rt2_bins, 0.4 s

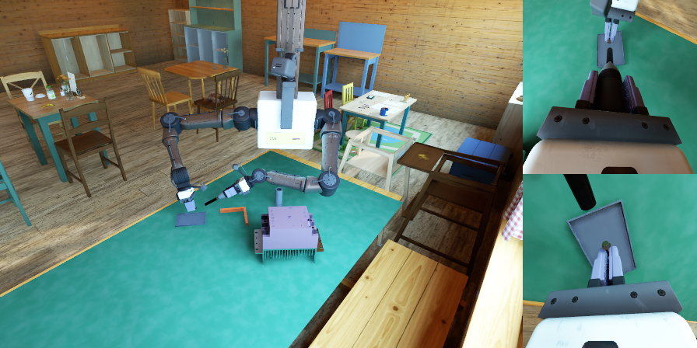R 398 -464 64, 26 25 -93, 96 1 27, 4. L 363 -277 143, 18 -87 -46, -95 -3 -32, 37. Base. Camera 1611 -75 1024, -85 -3 -53, -4 100 0

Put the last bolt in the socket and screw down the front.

0 126 132 128 132 119 135 254 132 113 120 126 126 127 255 128 128 128
